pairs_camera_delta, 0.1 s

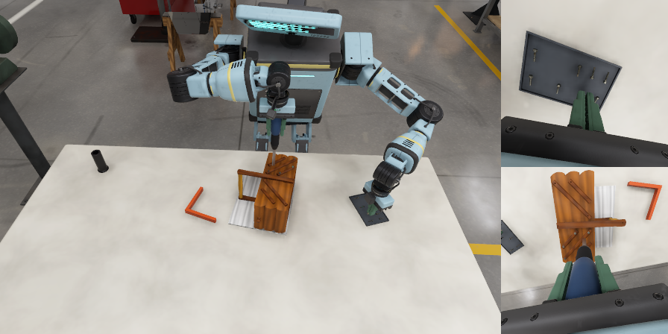R 85 -120 1124, 1 70 72, -100 -3 4, 34. L 464 170 1273, 0 70 71, 37 66 -65, 2. Base. Camera 1823, 0 -70 -71

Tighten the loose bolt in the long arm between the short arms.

R: position x=+35 y=-21 z=+9 rotation rx=-0.1 ry=+0.0 rz=+0.0 grip=-33 | L: position x=+0 y=+0 z=+0 grip=-2 | base forward=+0 left=+0 turn_left=+0.0
